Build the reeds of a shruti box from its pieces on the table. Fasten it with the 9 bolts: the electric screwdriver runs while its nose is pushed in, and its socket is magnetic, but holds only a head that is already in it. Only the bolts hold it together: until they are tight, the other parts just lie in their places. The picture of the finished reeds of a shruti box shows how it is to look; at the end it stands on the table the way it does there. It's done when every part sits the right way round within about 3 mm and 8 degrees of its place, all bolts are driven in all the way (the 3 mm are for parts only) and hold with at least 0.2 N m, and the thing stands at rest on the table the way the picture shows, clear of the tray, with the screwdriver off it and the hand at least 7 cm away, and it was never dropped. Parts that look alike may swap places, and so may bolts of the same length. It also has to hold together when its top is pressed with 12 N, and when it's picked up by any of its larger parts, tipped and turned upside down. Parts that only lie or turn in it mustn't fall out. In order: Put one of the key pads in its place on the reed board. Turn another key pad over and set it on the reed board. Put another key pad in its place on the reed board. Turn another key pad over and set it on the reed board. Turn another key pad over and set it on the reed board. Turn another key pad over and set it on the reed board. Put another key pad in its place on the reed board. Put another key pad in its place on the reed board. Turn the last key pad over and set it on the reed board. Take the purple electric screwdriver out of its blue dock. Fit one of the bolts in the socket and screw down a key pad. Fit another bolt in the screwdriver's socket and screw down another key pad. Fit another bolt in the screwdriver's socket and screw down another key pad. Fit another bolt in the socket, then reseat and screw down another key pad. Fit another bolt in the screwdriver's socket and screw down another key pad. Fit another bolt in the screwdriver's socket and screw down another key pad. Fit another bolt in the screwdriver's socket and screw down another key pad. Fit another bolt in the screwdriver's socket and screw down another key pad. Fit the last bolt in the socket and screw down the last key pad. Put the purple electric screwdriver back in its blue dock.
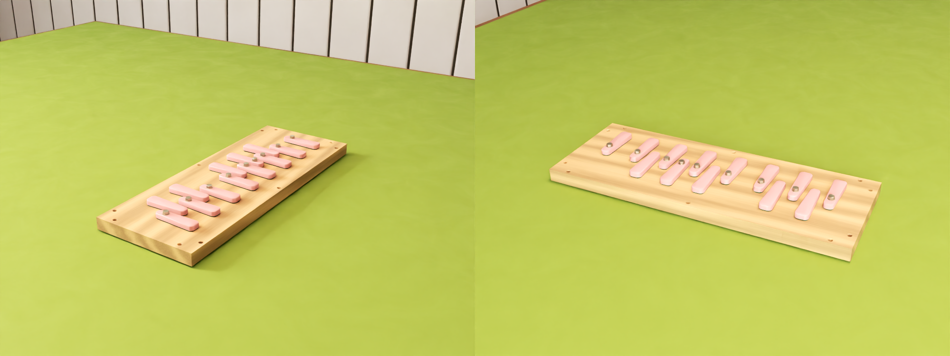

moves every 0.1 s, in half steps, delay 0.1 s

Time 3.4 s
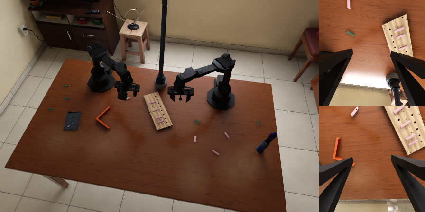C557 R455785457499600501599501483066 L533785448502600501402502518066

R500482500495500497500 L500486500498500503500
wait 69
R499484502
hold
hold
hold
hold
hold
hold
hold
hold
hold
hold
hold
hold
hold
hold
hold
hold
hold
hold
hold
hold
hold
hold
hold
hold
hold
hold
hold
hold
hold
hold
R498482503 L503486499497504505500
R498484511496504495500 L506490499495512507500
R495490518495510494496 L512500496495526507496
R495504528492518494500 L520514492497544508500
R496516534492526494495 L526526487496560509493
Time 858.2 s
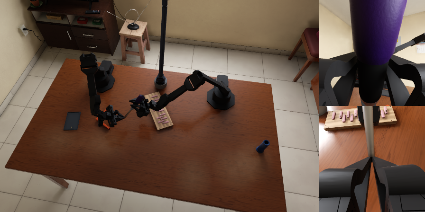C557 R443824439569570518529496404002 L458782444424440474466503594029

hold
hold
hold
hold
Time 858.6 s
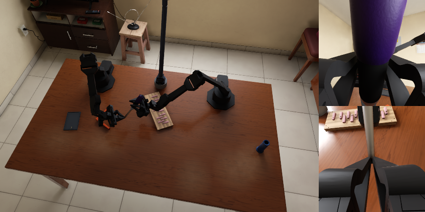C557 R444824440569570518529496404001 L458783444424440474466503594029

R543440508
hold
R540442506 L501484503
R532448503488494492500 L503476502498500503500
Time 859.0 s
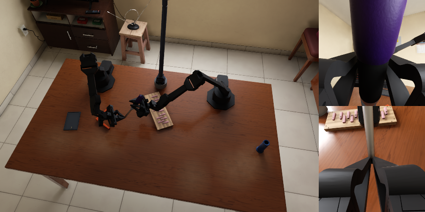C557 R444824440569570518529496404002 L458783444424440474466503594029

R522454500488496496500 L507466505497500508500
R512460496 L509456504496500509500
R508462496488498499500 L509450504495500511500
R508464496
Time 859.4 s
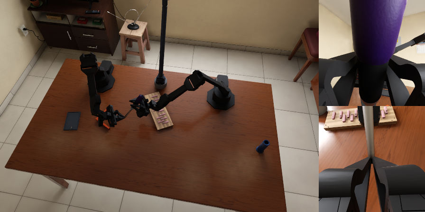C557 R443824439569570518530496405001 L458782444425440474466503594029

hold
hold
hold
hold
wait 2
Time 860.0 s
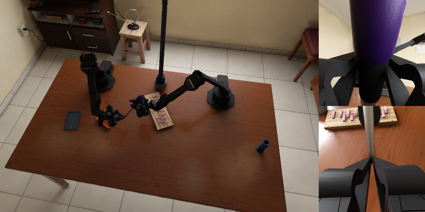C557 R443824440568571518530495405001 L458782444425439475466503594029

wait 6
R509464494492500497515
R509466494492500497512 L509452501498500511500
hold
hold
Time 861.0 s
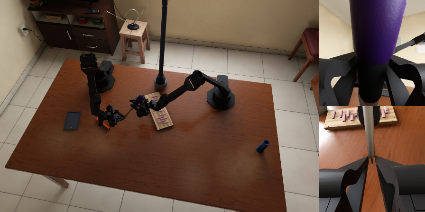C557 R443824440568571518530496405013 L458782444425439475466503594029

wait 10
R502480494 L513442506
R491502492497500498503 L519428508496500512500
R500518500497496501500 L521420529498504506500
R520528514499492502493 L520412555500510500500
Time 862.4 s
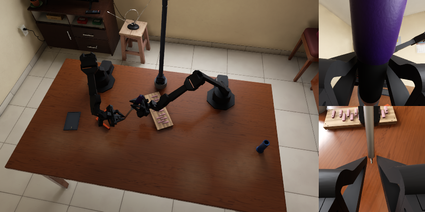C557 R443825439568571518531495405016 L458783444424441474466503594029

R550522537497486505500 L517414592502516489500
R588508563494478505500 L516430625505524479500
R612498584492474509500 L520446647506528473500
R618494593492472509500 L529458651507528468500
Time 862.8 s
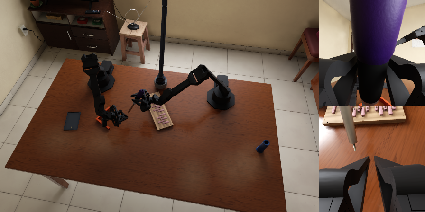C557 R452830447563574524539496408008 L459781458413454480475504597029

R613488597490472508500 L543466646505526467500
R605488599488472506500 L557472636504526466500
R597486603488472506503 L566478626503524468500
R593484608488472506497 L573482616503522471500
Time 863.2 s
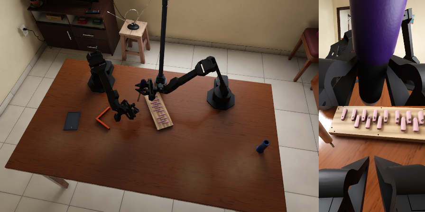C557 R469832462555578531553497415009 L465785481403478491490505599029

R587484613488470504500 L570488599501518477500
R582486614488472504496 L563490582501514484500
R570496606489476502497 L548498557500508493500
R557512593493480503497 L532506534499504497500
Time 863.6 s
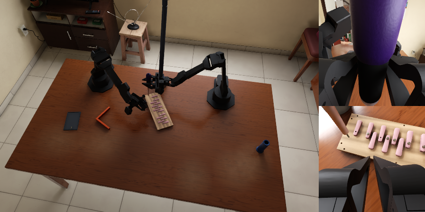C557 R482834480546581536565497424005 L474791495400494500500505600029

R542518570 L519502518
R528520544497492498500 L513490509
R517520524498496499500
R514514512
